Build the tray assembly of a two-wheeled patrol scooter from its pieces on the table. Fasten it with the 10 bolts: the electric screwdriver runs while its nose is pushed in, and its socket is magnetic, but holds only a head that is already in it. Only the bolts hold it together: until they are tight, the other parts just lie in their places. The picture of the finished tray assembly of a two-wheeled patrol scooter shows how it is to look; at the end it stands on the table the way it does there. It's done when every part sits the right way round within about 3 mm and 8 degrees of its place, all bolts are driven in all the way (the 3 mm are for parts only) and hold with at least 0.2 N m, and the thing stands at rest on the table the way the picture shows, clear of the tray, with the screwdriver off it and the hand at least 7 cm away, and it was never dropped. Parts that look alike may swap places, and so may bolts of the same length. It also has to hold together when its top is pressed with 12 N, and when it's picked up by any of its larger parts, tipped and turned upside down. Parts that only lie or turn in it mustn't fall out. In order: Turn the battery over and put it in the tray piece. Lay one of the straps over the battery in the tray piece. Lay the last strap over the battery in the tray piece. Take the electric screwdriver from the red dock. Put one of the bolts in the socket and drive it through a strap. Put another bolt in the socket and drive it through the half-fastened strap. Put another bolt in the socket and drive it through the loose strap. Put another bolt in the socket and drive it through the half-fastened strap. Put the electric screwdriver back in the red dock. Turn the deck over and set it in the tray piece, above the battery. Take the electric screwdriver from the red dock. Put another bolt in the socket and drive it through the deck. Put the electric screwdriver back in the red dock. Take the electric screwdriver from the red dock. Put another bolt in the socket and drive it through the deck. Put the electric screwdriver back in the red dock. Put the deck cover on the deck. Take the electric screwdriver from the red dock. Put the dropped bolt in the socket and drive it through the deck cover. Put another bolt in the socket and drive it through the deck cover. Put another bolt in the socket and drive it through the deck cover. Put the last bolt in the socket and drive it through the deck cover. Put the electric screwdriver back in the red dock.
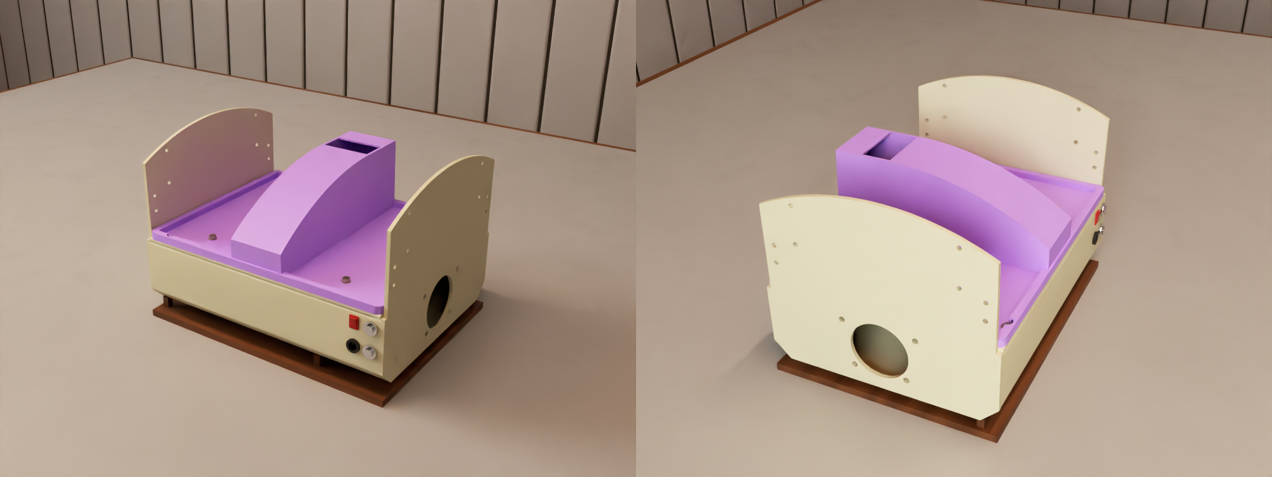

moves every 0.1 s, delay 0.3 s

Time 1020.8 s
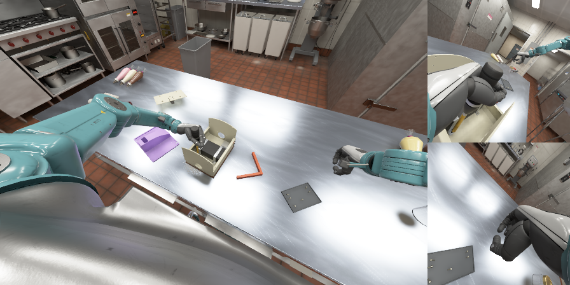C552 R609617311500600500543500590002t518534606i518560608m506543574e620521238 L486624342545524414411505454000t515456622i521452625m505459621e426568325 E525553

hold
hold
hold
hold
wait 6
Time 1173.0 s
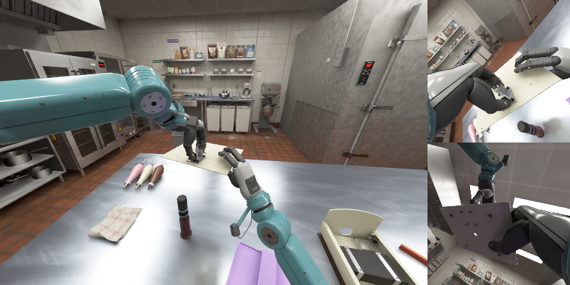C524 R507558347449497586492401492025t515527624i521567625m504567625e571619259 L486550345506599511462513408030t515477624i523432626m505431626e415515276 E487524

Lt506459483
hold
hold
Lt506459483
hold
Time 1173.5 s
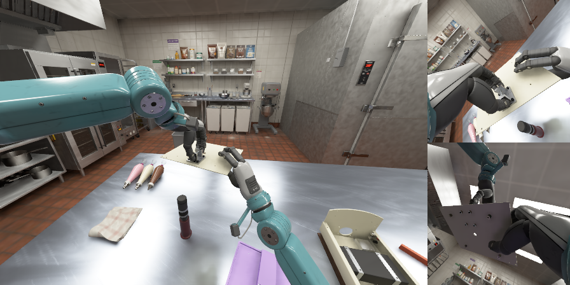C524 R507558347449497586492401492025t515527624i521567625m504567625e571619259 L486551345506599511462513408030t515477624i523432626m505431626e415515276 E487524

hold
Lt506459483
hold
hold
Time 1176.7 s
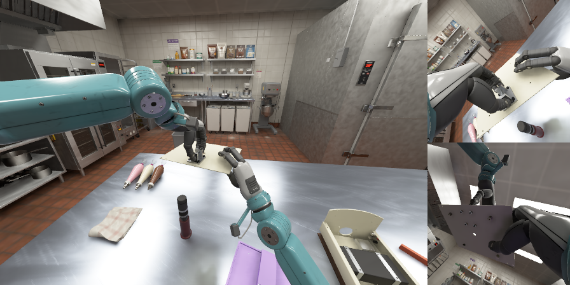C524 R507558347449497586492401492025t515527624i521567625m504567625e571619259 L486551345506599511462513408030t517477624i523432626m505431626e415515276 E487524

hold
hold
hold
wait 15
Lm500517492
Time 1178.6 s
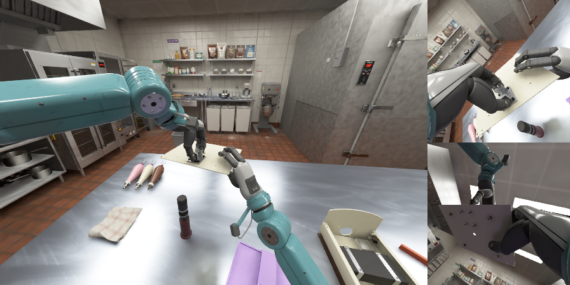C524 R507558347449497586492401492025t515527624i521567625m504567625e571619259 L486551345506599511462513408030t517477624i523432626m505431626e415515276 E487524

hold
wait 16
Li497528488
hold
Lt504460483i500528489
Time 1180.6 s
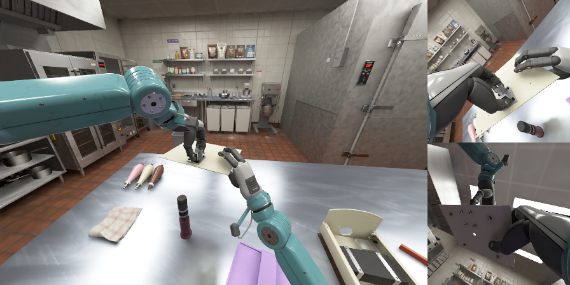C524 R507558347449497586492401492025t515527624i521567625m504567625e571619259 L486551345506599511462513408030t517477624i523432625m505431626e415515276 E487524

Lt503459483i505526491
Lt497459483i504526490m501514494
Li498528489
Lm500516493
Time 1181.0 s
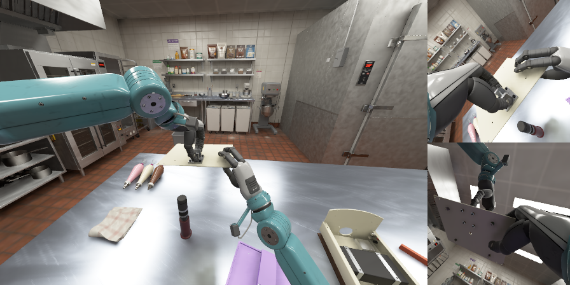C524 R507558347449497586492401492025t515527624i521567625m504567625e571619259 L486551345506599511462513408029t522477624i520432625m504433624e415515276 E487524

hold
R501500497 Li502527489m501517493
R506500489
R511501481 Lt502460483
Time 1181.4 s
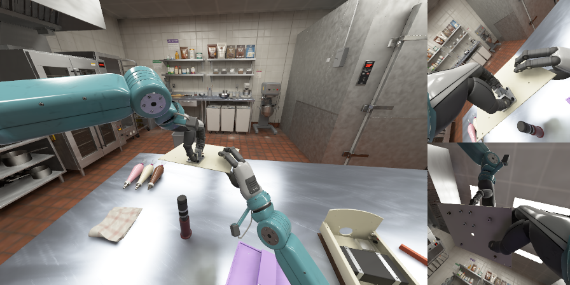C524 R507558347449497586492401492025t515527624i521567625m504567625e571619259 L486551345506599511462513408030t516477624i517432625m504431625e415515276 E487524

R514501476499500500500 Li499528489
R515502478497501500500
R514505490491502497500
R513508503484503494500e468508483
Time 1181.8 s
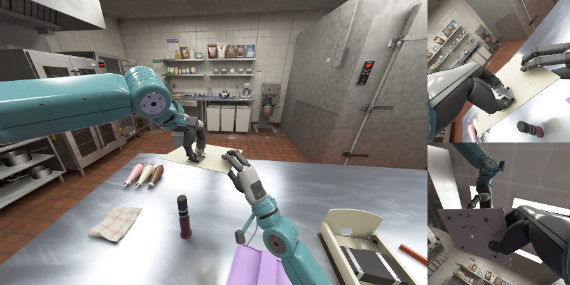C524 R510558342449497586492401492025t515527624i521567625m504567625e573620255 L486551345506599511462513408030t515477624i522432625m505431625e414515276 E487524

R511512513478504492500e454507496
R510514519474505490500e461502515 Lt505460484
R511515523471506490500e481496534
R511516525470507490500e501490548
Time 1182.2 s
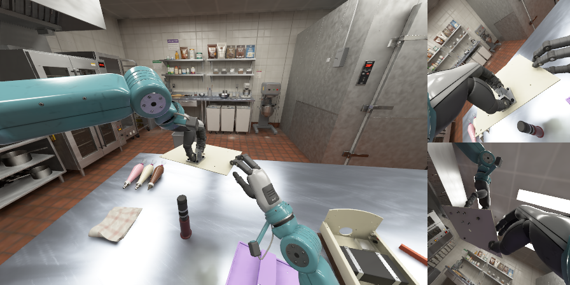C524 R515561339452511587488401506025t515527624i521567625m504567625e568622245 L486551345506599511462513408030t514477624i521432625m505431625e414515276 E487524

R511517525470507490500e518483557 Lt506459483
R510517525470507489500e528475560
R511517525471507489500e521470558
R511516525471506490500
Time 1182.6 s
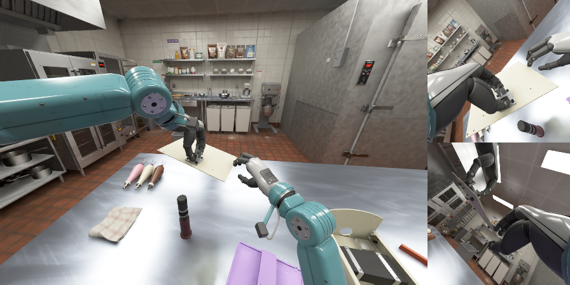C524 R521570349465556575476417550026t515527624i521569626m504567625e560621258 L486551345505599511462512408030t514477624i521432626m505431625e415515276 E487524

R509517525470506490500
R510517525471506489500 L497499499501501499500
R511516524472505490500 L489504494501503499500
R511514523474505491500 L479510489501506499500
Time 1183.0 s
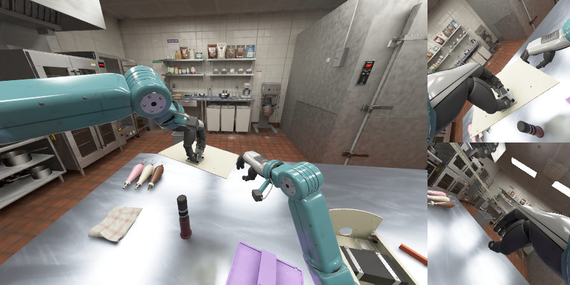C524 R526578359481587546473450582025t515527624i521567625m504567625e567610282 L486550345506599511462513408030t515477624i521432626m505431625e415515276 E487524

R507511517480504492500 L469516484502509499500
R505508511487503495500 L462519480502511499500e456517480
R502504505494502498500 L459520476501511499500
L459520475501512499500
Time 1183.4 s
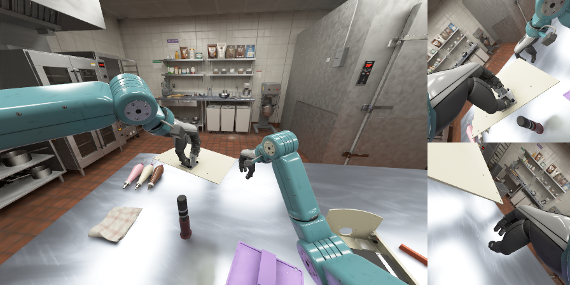C524 R531586368497600509476491597025t515527624i521567625m504567625e564595298 L480554342508599511456513411030t515477624i521432626m505431625e408518274 E487524

R500500500 L459521476502512499500t505459483
L459522477502512499500
L459523477501512499500e469523467
Re500500501 L459522477501512499500
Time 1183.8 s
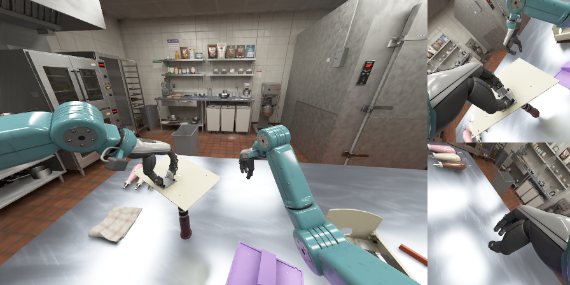C524 R532588370500600500478500598025t515527624i521567625m504567625e562590302 L465563334510599511444515419030t515477624i521432626m505431625e389527264 E487524

L459521479501512499500
L463517480502511498500t506459483
L471517483500508499500
L481510491501506499500
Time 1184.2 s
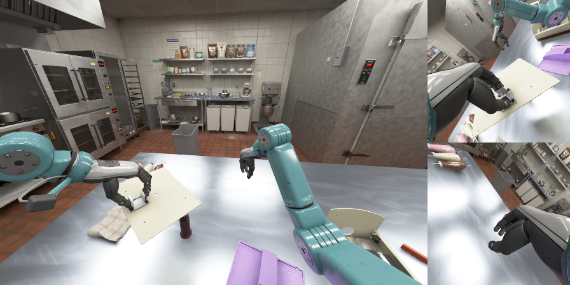C524 R532587369500600500478500598025t515527624i521567625m504567625e563590302 L445574323513599511429517432030t515477624i521432626m505431625e376537249 E487524

L492503495
hold
hold
Lt504459483
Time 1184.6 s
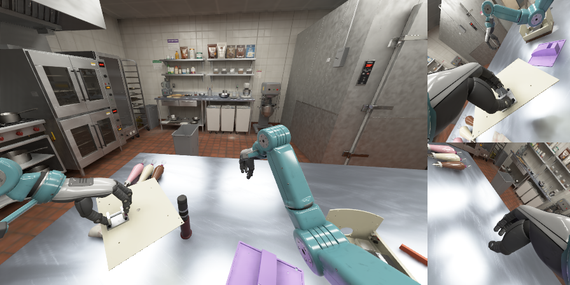C524 R532587370500600500478500598025t515527624i521567625m504567625e563590302 L434581317516598511422519440030t516477624i521432626m505431625e370543239 E487524

L500498500
hold
L500498500500500499500
B500500494
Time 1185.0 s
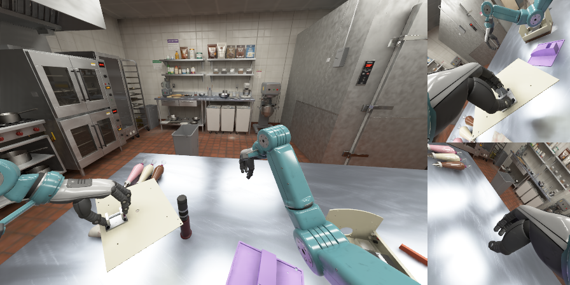C524 R532587370500600500478500598025t515527624i521567625m504567625e563590302 L434581317516598510422519440030t516477624i521432626m505431625e370544239 E487524

B500500480
B500500463
B500500449
B500500440
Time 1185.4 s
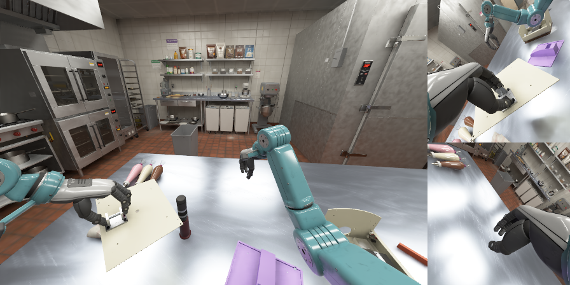C524 R532587370500600500478500598025t515527624i521567625m504567625e562590303 L434581317516598510422519440030t516477624i521432626m505431625e370544238 E487524

B500500436
B500500438
B500500446
B500500458
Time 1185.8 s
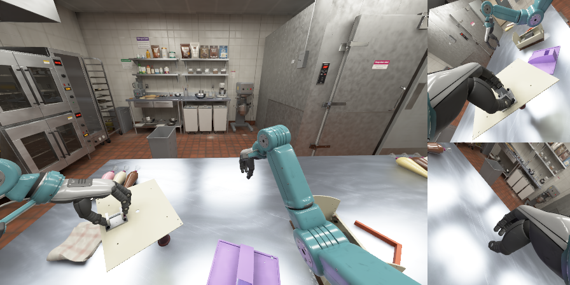C524 R532587370500600500478499598025t515527624i521567625m504567625e560590303 L434581317516598510422518440030t516477624i521432626m505431625e369544236 E487524

B500500473
B500499490
B500492500
B499479502
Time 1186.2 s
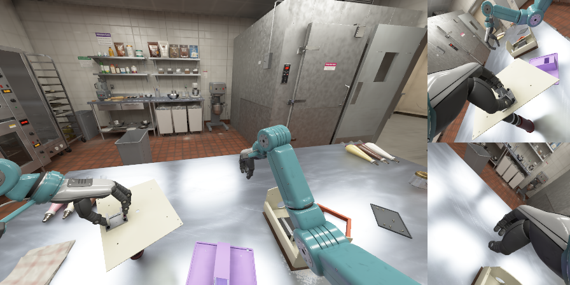C524 R532587370499600500478499598025t515527624i521567625m504567625e561590302 L434581317516598510422518440030t516477624i521432626m505431625e369544238 E487524

B498465500
B497454500
B497446500
B497442500
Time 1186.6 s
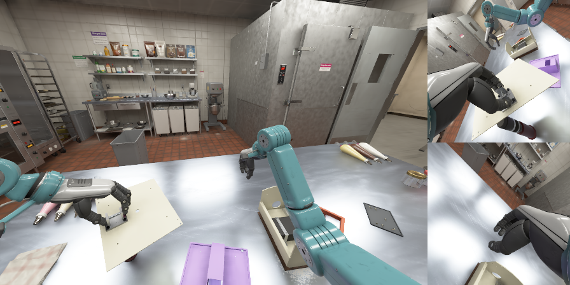C524 R533587370500600500478500598025t515527624i521567625m504567625e562590302 L434581317516598510422519440030t516477624i521432626m505431625e369544239 E487524

B497441500
B498442500
B498447500
B498456500
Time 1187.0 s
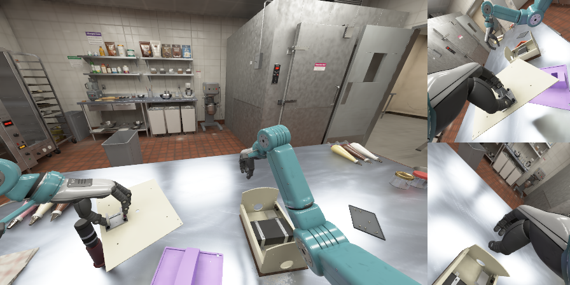C524 R532587370500600500478500598025t515527624i521567625m504567625e559590301 L434581317516598510422518440030t516477624i521432626m505431625e366544238 E487524

B498467501
B499480501
hold
hold
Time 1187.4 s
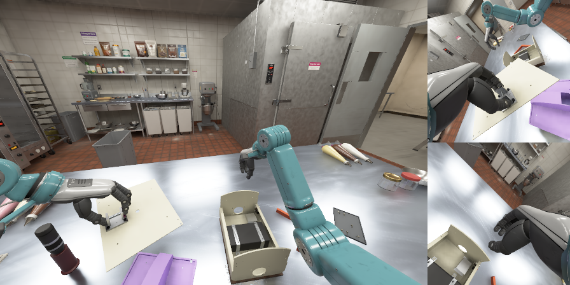C524 R532587370499600500478500598025t515527624i521567625m504567625e560590301 L434581317515598510422518440030t516477624i521432626m505431625e367544238 E486524

R498499499500500499500
Lt503459483
hold
hold
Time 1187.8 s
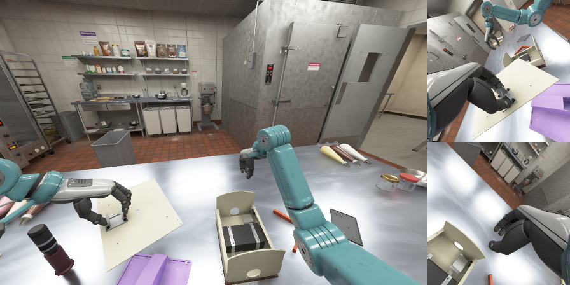C524 R532587370500600500478500598025t515527624i521567625m504567625e563590302 L434581317516598510422518440030t516477624i521432626m505431625e370544239 E487524

R500500500
hold
hold
hold
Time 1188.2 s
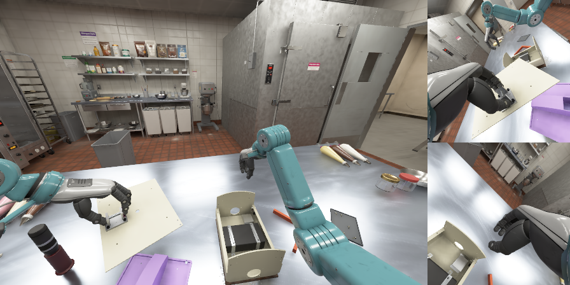C524 R532587370500600500478500598025t515527624i521567625m504567625e563590302 L434581317516598510422518440030t516477624i521432626m505431625e370544239 E487524

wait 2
Lt505459483
E492514
E477540
Li499528488 E461569
E452584
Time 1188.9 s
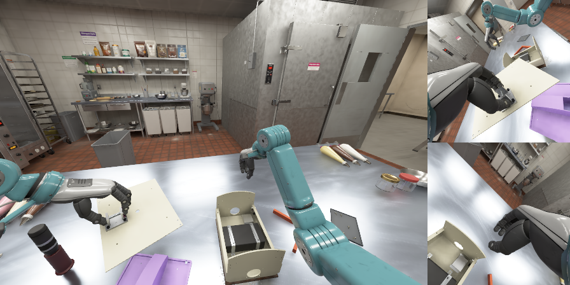C524 R532587370500600500478500598025t515527624i521567625m504567625e562590302 L434581317516598510422518440030t516477624i521432626m505431625e370544239 E486524

E456578
E471552
hold
Li492529488m500510496
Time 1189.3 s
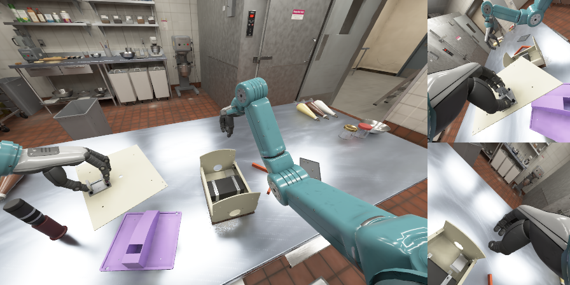C540 R509581375500600500462500593025t515527624i521567625m504567625e550584313 L420575308514598512433518428030t516478624i526433625m506431626e369538220 E477541

Lt514467486i491532486m499499501
Lt518469487m499499501
Li501534487m500498501
Lt504467486m500494504
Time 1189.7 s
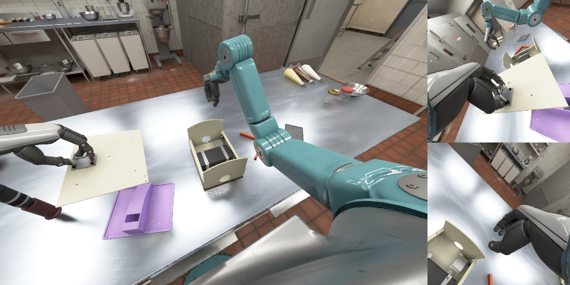C548 R498579377500600500456500590025t515527624i521567625m504567625e543581318 L415572303513598513438518424017t507470622i523428626m505447619e370535212 E473548

Lt498467486i503537485m500493504
Lt498468486i495536485m500498501
Lt508469487i494536485m500501499
Lt512469487i500536486
